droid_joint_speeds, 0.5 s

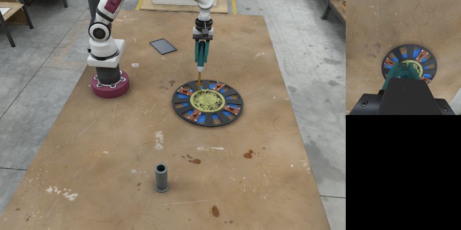R joints -11 30 99 -22 61 -91, 405 56 901, 0 -9 -100, 100 -2 0, 28. Camera 385 -996 1563, -7 72 -69, 100 10 0

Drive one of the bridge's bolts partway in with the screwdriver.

[0.08, -0.07, -0.03, 0.12, 0.07, -0.13, 1.00]
